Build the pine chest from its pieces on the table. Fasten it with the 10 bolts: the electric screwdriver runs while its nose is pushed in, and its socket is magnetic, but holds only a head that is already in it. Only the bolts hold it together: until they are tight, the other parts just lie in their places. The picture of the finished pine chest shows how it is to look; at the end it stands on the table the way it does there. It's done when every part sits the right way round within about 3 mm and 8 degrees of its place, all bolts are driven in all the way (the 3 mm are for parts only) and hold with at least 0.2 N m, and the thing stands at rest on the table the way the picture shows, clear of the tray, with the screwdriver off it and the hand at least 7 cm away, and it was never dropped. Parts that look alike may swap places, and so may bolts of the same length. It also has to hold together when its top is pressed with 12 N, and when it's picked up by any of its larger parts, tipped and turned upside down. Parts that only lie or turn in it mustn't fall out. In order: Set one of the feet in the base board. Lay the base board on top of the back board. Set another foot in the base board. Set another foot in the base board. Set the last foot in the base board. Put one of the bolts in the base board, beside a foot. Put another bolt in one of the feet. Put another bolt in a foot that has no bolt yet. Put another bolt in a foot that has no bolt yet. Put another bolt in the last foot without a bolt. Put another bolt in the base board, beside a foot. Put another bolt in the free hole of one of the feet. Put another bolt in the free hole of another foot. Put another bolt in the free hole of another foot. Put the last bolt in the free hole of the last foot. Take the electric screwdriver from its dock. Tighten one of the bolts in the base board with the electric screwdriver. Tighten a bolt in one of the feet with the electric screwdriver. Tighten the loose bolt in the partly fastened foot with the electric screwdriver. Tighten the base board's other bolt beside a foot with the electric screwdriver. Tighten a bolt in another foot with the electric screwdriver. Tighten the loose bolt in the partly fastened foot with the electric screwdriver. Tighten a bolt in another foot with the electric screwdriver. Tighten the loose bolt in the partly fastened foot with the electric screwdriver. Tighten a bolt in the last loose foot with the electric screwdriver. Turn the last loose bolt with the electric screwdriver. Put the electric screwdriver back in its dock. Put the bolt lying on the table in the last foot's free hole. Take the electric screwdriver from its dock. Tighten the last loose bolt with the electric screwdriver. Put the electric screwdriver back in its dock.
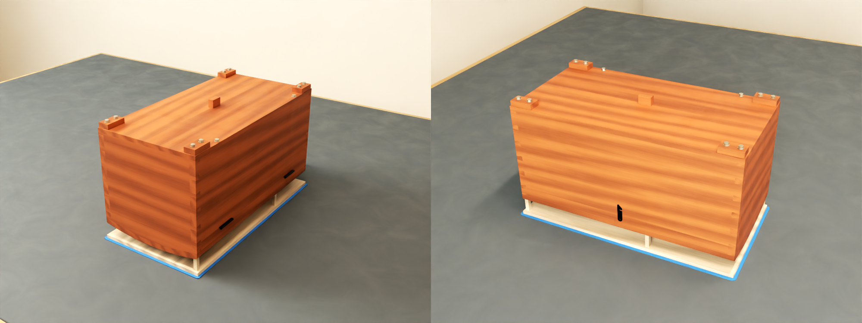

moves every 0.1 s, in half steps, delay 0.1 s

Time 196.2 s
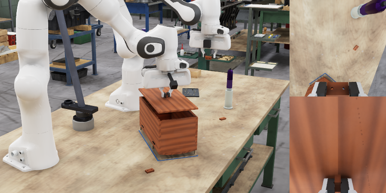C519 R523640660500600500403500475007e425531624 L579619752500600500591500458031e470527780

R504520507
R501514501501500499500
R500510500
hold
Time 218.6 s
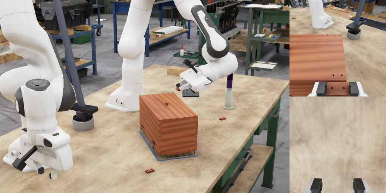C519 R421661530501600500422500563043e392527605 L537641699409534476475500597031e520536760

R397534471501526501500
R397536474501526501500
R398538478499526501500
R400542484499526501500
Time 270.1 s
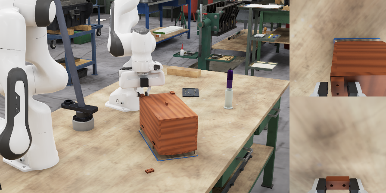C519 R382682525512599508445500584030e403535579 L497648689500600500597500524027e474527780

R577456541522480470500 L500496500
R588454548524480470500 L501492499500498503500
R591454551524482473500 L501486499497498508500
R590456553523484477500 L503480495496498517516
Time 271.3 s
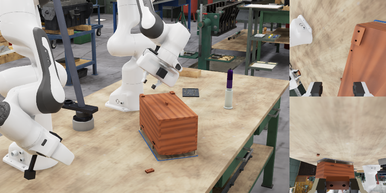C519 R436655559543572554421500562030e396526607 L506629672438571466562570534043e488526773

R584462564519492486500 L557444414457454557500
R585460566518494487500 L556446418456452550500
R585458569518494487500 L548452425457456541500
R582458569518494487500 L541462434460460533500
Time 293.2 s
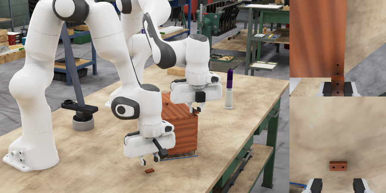C519 R505682596500600500413500451043e442539611 L549644628500600500597500526016e495545723

R499518499 L498506510
R499524499500498500500 L496508514
R499526499 L496510514
R500526500 L497508511
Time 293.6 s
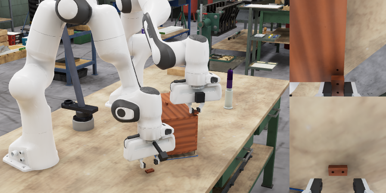C519 R504686595499600500413499450043e446542610 L549646630500600500597500526016e495544724

R500520500 L498508507
R500514500 L500508503
R500508500 L500506500
L500506500
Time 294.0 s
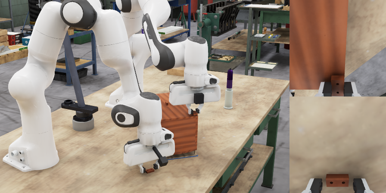C519 R504690595500600500413500450043e449544609 L548647631500600500597500525016e495544724

R500502500
hold
R500500500500500500460
R500500500500500500460
R500500500500500500460
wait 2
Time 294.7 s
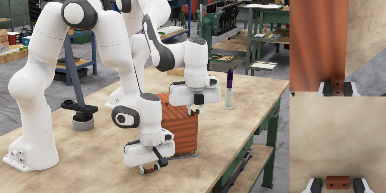C519 R504690595500600500413500450043e449544609 L548648631500600500597500526016e495544724

hold
R500500500500500500462
hold
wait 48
Re497500481
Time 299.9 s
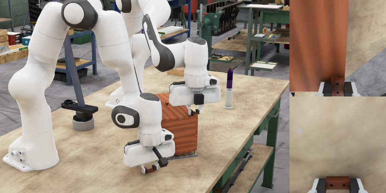C519 R504690595500600500413500450030e449544609 L548648631500600500597500526016e495544724

Re495500470
Re494500466
Re494500466
L500500500500500500515
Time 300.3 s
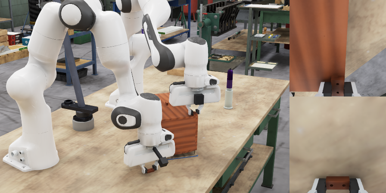C519 R504690595499600499413499450030e448544604 L548648631500600500597500526016e495544724

R499496499 L500500500500500500511
R499490501
R500480500503504500500 L500500500
R500470503508508503500
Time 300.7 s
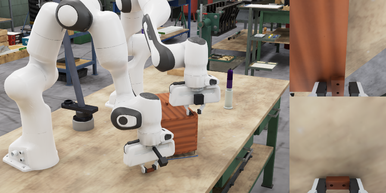C519 R504689595500600500413500450030e446543603 L548648631500600500597500526027e495544724

R501454504514516506500
R502454506515518508500
R504472504
Le514498506
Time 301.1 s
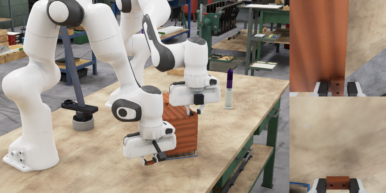C519 R505681596496600508408500460030e439539601 L548648631500600500597500526027e495544724

R499496501501502501500
R502468506514514506500 L501496501e514498506
R503434513528530510500 L500494500
R507410523542542511500 L501488501500496506500
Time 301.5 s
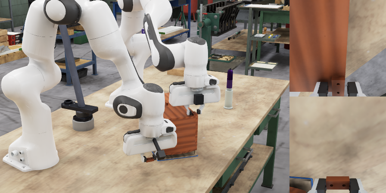C519 R505676597494599515406500467030e434536602 L548647631500600500597500525027e498544726

R509402535552548510500 L496484501498492513516
R516400545559550506500 L494474502493488522500
R518400551562548504500 L487468503488484532500
R521402556564544497500 L484460509482476543500
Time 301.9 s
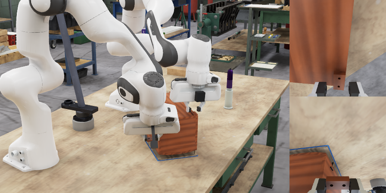C519 R507656605501586551400501501030e423531606 L547643631488599497594512532043e500542728

R525402561564542491500 L477454513476470554500
R525404564563538487500 L469448517468466560500
R525404564563532484500 L460446522462462566500
R523406562562526480500 L456442526457462565500
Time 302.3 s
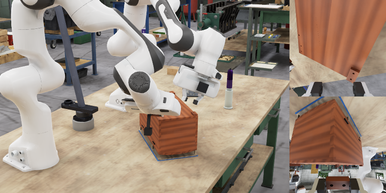C519 R512636618525556579405500531030e415528612 L542634634455585472573553544043e503537738

R523412559558522478500 L455440527451460562500
R522422555549518477500 L453440528447462558500
R521432551544512480500 L456442529446462551500
R517446541535508482500 L459448523449466542500
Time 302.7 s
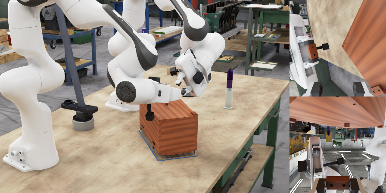C519 R517619630544519588410500545030e412527616 L532621640440544433529590532043e499531752

R514460533526506487500 L462456518456472534500
R511474525516504491500 L470466511463478525500
R507486517 L477474504471484518500
R504496510504500499500 L483484499481490512500
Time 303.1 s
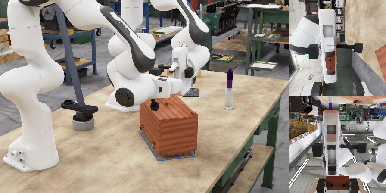C519 R520611637548501588412501548030e412527616 L525612643449507414504600506043e496529757

R502500506 L488492495
L492496494497498503500
L496500496
R500500500
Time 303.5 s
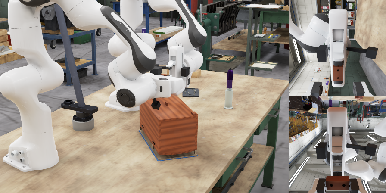C519 R520611638548500588412500548030e413527616 L523611642452500412500600500043e496529757

L499500499
hold
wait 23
L497500497
L496500493
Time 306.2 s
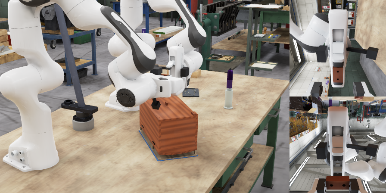C519 R520611638548500588412500548030e413527616 L522611642452500412500600500043e496529757

L495500488
L494500487
L491500487
L491502487
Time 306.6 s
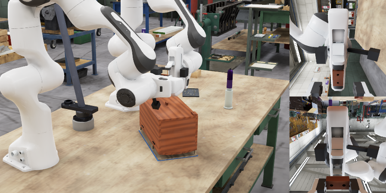C519 R520611638548500588412500548030e413527616 L521611639452500412500600500043e496529756

L494502487
L495500491
L498500494
L497500497
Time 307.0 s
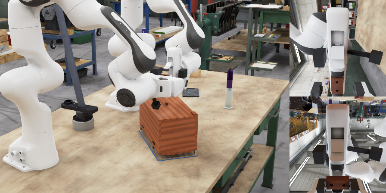C519 R520611638548500588412500548030e413527616 L520611637452500412500600500043e496529755

L499500499
hold
L500500500500500500460
L500500500500500500460
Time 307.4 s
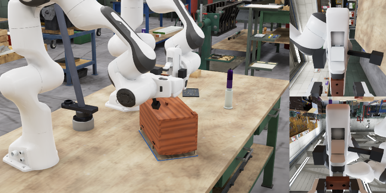C519 R520611638548500588412500548030e413527616 L520611637452500412500600500043e496529755

L500500500500500500460
L500500500500500500465
hold
hold
